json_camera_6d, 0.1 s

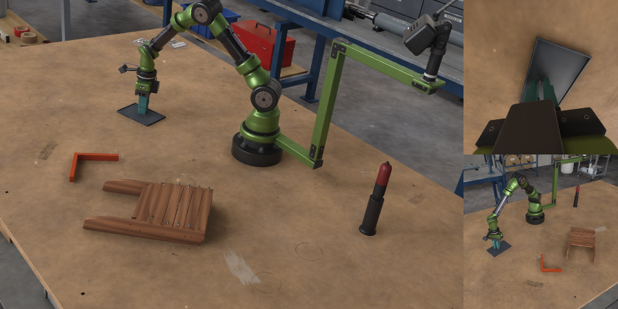R -315 -161 2014, -17 84 51, -11 50 -86, 14. Camera 1696, 11 -85 -51
{"arm": {"position": [-0.315, -0.161, 2.014], "rotation": [0.980, 0.199, -0.011, -0.111, 0.502, -0.858], "gripper": 0.014}}

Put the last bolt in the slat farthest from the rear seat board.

{"arm": {"position": [-0.316, -0.159, 2.016], "rotation": [0.980, 0.200, -0.010, -0.111, 0.502, -0.858], "gripper": 0.000}}
